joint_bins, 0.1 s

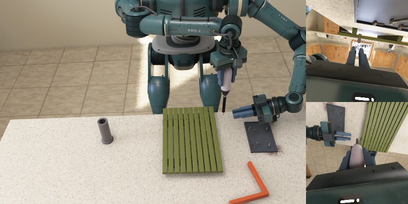R joints 104 -12 -91 67 104 -92 55, 419 144 237, 0 0 -100, 40 -92 0, 34. L joints 25 57 -43 88 141 -66 77, 421 191 71, 2 -97 -23, 100 1 7, 12. Torso joints 343. Base. Camera 1299 -5 986, -72 -9 -69, -5 100 -8

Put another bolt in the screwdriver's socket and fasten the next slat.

130 139 125 141 130 131 134 1 138 133 123 135 108 130 132 27 128 128 128 128
